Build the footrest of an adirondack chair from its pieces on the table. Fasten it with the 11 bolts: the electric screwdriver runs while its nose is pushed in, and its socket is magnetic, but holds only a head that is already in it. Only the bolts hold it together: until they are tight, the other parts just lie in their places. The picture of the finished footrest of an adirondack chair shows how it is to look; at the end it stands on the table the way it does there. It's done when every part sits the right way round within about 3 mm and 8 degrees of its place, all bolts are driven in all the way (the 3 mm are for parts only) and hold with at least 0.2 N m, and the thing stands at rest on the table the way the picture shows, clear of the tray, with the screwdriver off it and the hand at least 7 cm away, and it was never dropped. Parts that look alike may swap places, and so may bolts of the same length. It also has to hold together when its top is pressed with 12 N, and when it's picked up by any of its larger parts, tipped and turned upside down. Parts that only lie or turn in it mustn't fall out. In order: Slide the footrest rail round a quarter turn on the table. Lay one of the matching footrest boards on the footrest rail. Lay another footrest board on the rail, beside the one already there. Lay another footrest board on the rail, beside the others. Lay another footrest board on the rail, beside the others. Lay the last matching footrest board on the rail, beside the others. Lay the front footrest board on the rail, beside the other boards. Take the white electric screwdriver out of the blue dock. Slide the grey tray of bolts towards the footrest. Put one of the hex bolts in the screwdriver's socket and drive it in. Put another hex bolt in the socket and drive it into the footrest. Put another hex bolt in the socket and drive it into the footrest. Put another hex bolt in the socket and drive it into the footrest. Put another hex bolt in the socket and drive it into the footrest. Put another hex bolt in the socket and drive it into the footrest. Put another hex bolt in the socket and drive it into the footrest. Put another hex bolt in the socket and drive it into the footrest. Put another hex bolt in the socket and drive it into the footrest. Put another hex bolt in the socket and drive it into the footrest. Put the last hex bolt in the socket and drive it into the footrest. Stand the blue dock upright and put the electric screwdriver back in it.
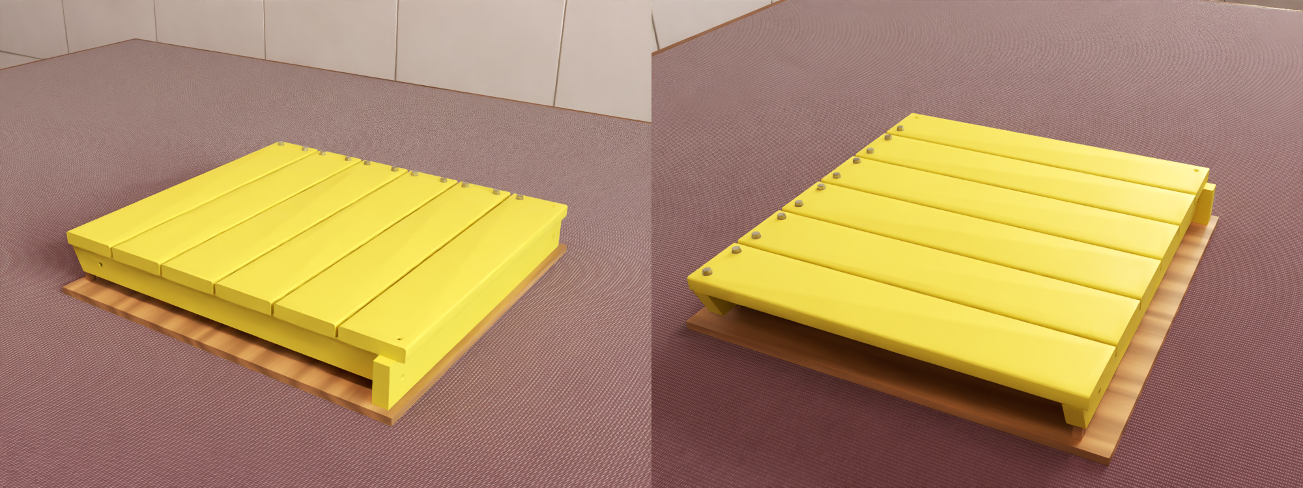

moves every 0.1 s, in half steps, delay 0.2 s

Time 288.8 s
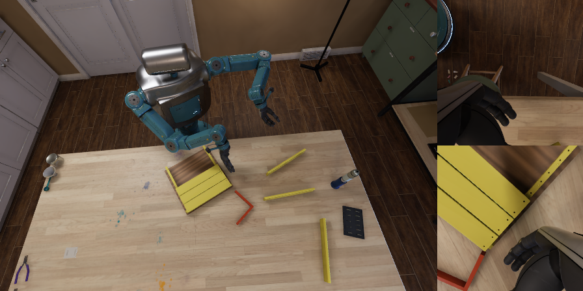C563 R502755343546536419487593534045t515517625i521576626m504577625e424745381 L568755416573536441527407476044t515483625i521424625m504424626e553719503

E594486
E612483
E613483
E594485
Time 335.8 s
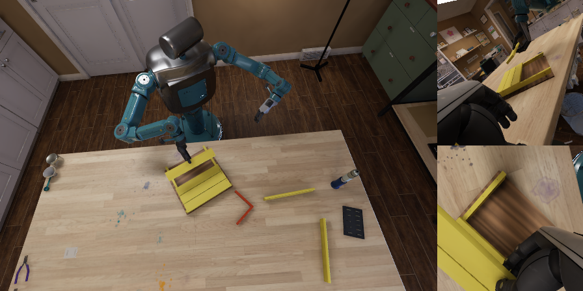C563 R445748353548536420481593531005t515535624i521556625m504556626e363726387 L545755424472595486556528578035t515479625i521428625m504428626e556744510

hold
hold
hold
Ri499489495
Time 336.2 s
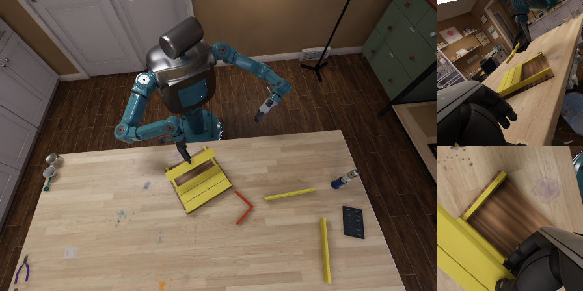C563 R445748353548536420481593531005t515535624i521556625m504556626e363726387 L545755424472595486556528578035t515479625i521428625m504428626e556744510

hold
hold
Ri500489496
hold
hold
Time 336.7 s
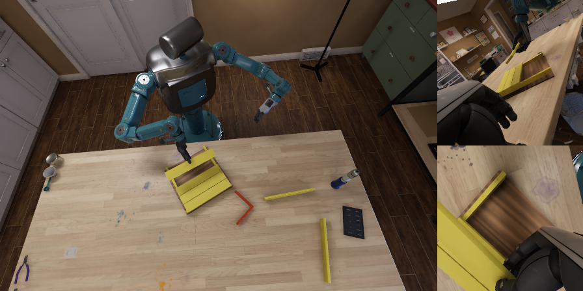C563 R445748353548536420481593531005t515535624i521556625m504556626e363726387 L545755424472595486556528578035t515479625i521428625m504428626e556744510

hold
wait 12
Rm501493496
hold
hold
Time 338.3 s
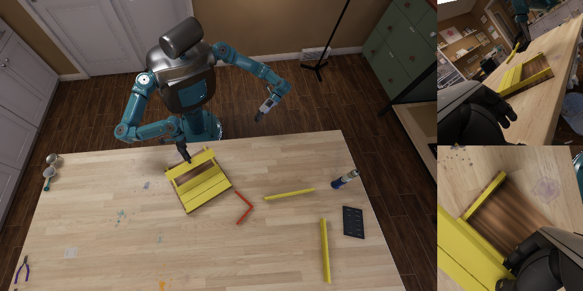C563 R445748353548536420481593531005t515535624i522556625m504556626e363726387 L545755424472595486556528578035t515479625i521428625m504428626e556744510

hold
hold
hold
hold
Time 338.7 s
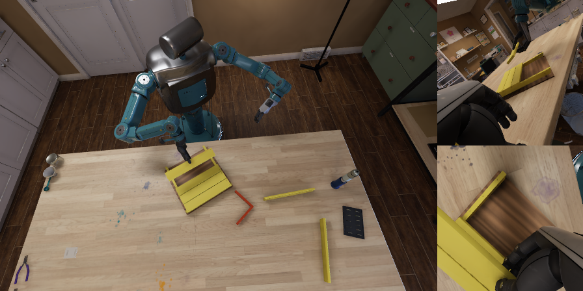C563 R445748353548536420481593531005t515535624i522556625m505556625e363726387 L545755424472595486556528578035t515479625i521428625m504428626e556744510

Rt502516495
hold
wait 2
Rt501516494
hold
